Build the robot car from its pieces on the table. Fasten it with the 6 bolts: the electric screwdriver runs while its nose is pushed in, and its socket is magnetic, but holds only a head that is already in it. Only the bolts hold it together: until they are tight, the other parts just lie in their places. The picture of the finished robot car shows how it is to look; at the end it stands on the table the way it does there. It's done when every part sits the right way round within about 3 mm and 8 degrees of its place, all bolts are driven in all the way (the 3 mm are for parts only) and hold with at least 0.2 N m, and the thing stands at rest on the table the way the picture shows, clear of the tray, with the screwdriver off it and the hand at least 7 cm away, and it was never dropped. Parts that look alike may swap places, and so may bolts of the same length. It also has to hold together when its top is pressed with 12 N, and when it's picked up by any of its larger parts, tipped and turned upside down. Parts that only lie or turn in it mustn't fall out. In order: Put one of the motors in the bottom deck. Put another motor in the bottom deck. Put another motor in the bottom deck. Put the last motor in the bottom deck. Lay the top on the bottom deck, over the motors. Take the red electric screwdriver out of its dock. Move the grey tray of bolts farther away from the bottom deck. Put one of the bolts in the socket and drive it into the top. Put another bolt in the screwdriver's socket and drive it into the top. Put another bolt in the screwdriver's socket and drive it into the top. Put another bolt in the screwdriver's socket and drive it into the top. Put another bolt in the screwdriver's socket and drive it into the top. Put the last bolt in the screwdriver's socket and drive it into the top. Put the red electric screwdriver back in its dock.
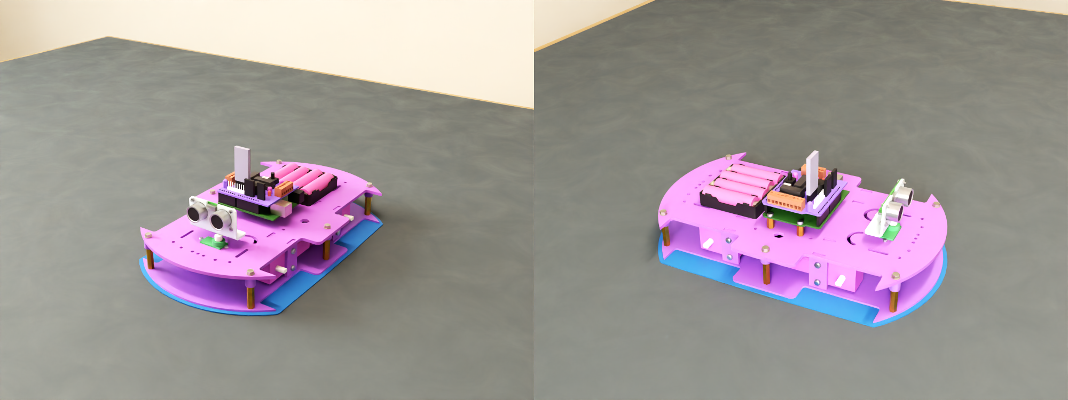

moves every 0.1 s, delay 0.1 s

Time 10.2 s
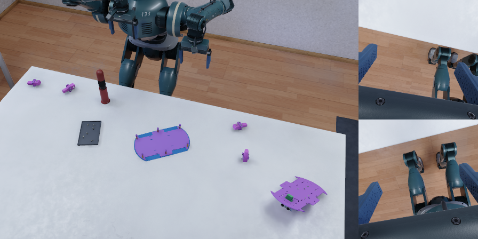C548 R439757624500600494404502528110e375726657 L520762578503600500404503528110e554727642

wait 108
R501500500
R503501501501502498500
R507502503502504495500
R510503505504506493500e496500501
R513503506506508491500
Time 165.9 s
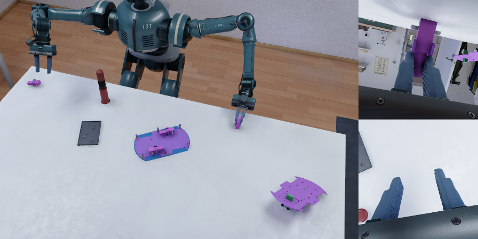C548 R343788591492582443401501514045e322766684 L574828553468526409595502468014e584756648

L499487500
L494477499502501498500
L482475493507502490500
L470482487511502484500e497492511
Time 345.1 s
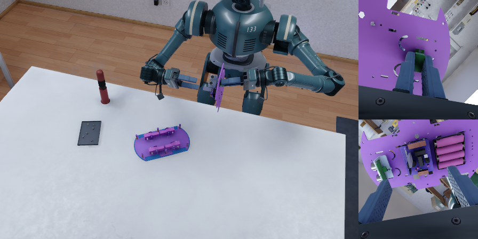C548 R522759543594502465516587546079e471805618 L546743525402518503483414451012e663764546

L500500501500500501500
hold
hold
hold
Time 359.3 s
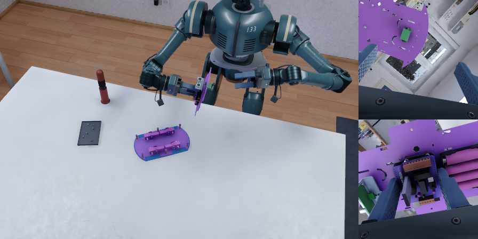C548 R522768539595525480485590541053e470797609 L559742525402518503483416448110e673766552

R484519497495491516500 L490517497525495494500
R485519497495491516500 L488520496530494493500
R486519497496492516500 L487522497532494492500
R485518497496492517500e492480492 L487522497532494491500
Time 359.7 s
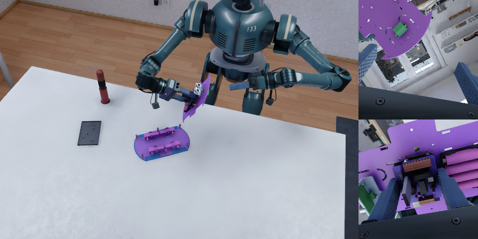C548 R516777537589545490460586531053e468790604 L554749524403526505481443420110e671762550

R485518496495491517500e491478493 L488521498531493491500
R485518495495491516500e491477494 L488521498530492492500
R485517495495491516500e493478495 L488521497530491492500
R484517496496492516500e493478496 L488521497530490491500
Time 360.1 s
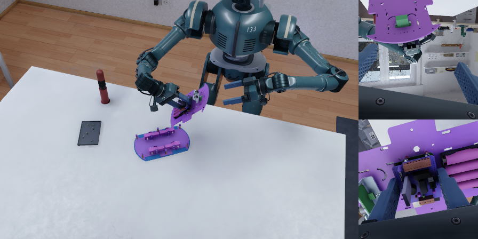C548 R509785536576565497436575519053e465781601 L549758523407535508486487402110e666760547

R484517496496492516500 L488521498530489490500
R483517496495491516500e497484496 L489522498530488490500
R484517495495491516500e496482497 L489521498529487490500
R483516495495492516500 L489521498528487490500
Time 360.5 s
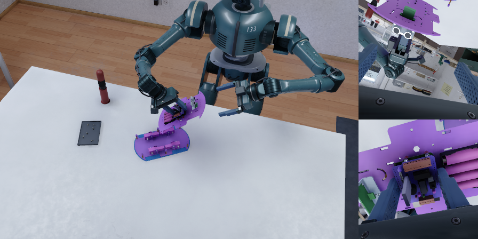C548 R502793534558581501419558505053e463773599 L544767521411544511504531405110e660757544

R483517495495491516500 L488521498528486490500e484489493
R483517495495491516500 L489521497528485490500
R484516495496491516500 L489520497527485489500
R484515494496491516500 L489520498527484489500
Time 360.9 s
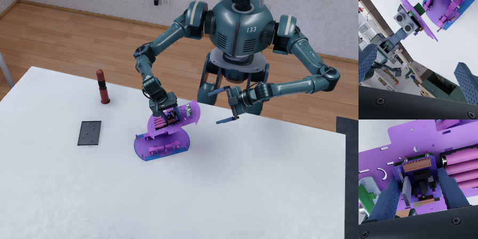C548 R495800532537593501408537490053e462769598 L539775520416552513529564428110e654753541

R484516494495491516500 L489520497526483489500
R484516494495492516500 L489521496525483488500
R484516494495492516500 L489521496525482488500
R486519494496493514500 L489521497525481488500
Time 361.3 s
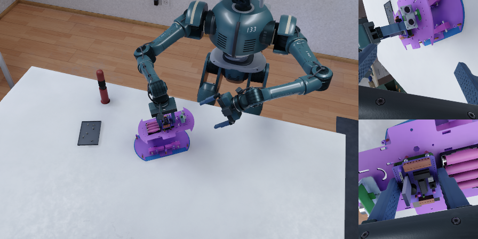C548 R488807530514599498404513476053e463768597 L534784519422561515554577466110e645750539

R490526496498495509500 L488522497524481488500
R495528498499497505500 L487521497523480488500
R498522499 L488520497522479487500
R500513500e500502502 L490519497522479487500
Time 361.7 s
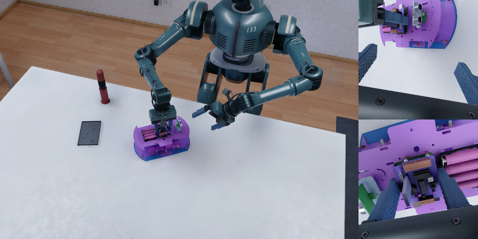C548 R484818528502600496405501469053e464771597 L528793517430569516571570511110e635748537

L490520497521478487500
L489521497520478487500
R500499500 L489520497519477487500
L489520497519477487500
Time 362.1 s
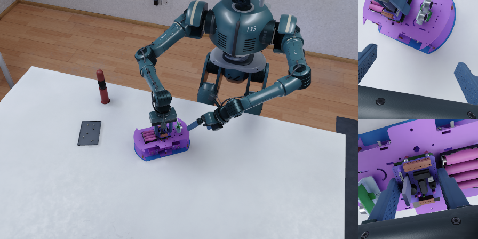C548 R484821528502600496405501469053e464772598 L524802516439577517572546552110e624747537

L489520497519476487500
L489520498517477487500
L490517498515480488500
L492514499512484490500
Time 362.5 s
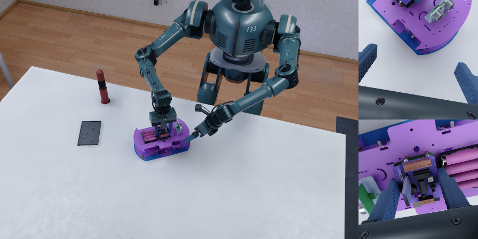C548 R484821528502600496405501470053e464772598 L519810515448583519555515582110e611748539

L495509499508489494500
L498505500504494497500
hold
hold
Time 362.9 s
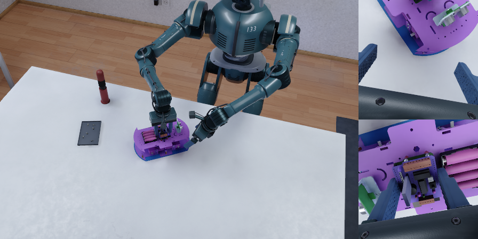C548 R484821528502600496405501470053e464771598 L517813515452585521543502590110e604750541

L500500500500500500500
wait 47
Re501505500
Re505513500
Re508519500
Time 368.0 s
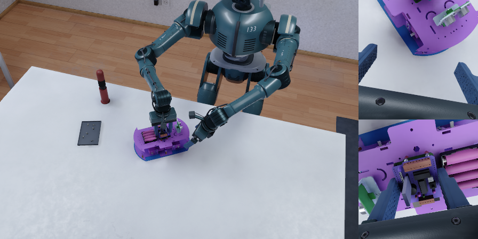C548 R484821528502600496405501470053e464774598 L517813515452585521543502590110e604751541

Re510521500
Re512522499
Re513520499
Re514519499
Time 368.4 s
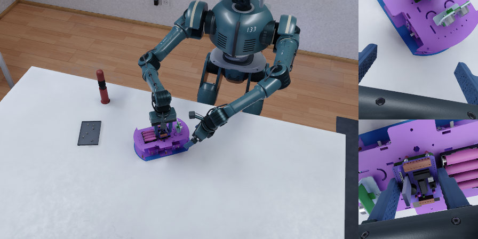C548 R484820528502600496405501469053e469783597 L517813515452585521543502590110e604750541

Re516519498
Re514515498
hold
hold
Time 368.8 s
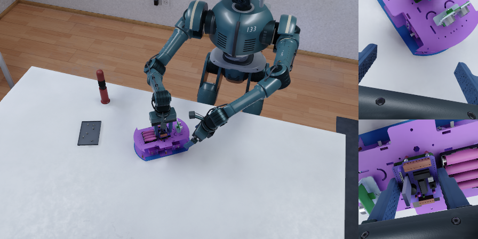C548 R484821528502600496405501470053e474788597 L517813514452585521543502590110e604750541

hold
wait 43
R500503500
R500511501e496500503
R499516501500500501500
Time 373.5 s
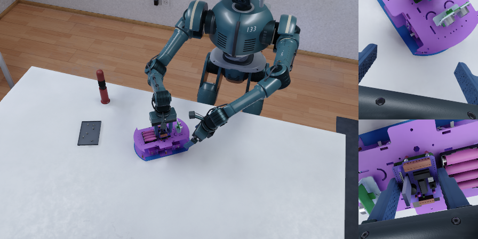C548 R484821528502600496405501470053e474789597 L517813515452585521543502590110e604750541

R499514501
R500509501
hold
R500500500
